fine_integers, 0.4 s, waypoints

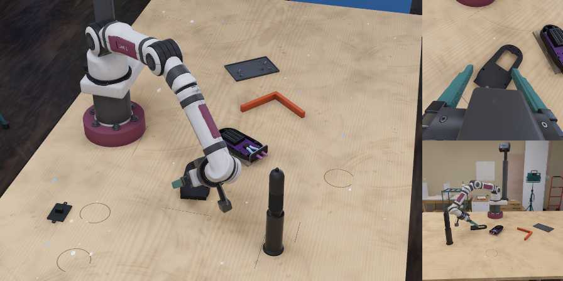R 285 -197 39, -47 55 -68, 76 65 1, 80. Camera 686 -1460 1160, -21 77 -60, 96 26 -1
28453,-19738,3866,-9818,-21508,-4323,8000

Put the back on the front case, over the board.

28228,-19196,4444,-4858,-24232,-1769,8000
